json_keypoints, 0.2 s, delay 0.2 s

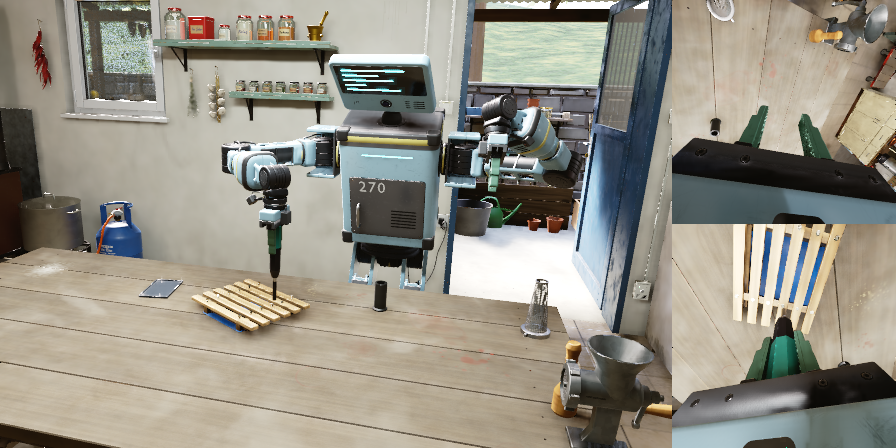R 510 -260 221, 0 0 -100, -100 7 0, 29. L 457 330 441, 42 0 -91, 91 0 42, 44. Base. Camera 1877 245 691, -94 -22 -26, -24 97 3
{"right": {"points": [509.6, -260.4, 341.0, 534.3, -262.0, 221.0, 485.2, -258.8, 220.9]}, "left": {"points": [407.0, 330.5, 549.6, 486.3, 330.3, 454.2, 428.5, 330.4, 427.3]}, "base": [0.0, 0.0, 0.000]}

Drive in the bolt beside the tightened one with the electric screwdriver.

{"right": {"points": [509.5, -267.9, 329.6, 519.9, -268.6, 209.6, 499.6, -267.2, 209.6]}, "left": {"points": [406.6, 330.3, 550.0, 486.0, 330.1, 454.6, 428.1, 330.2, 427.8]}, "base": [0.0, -0.1, 0.000]}
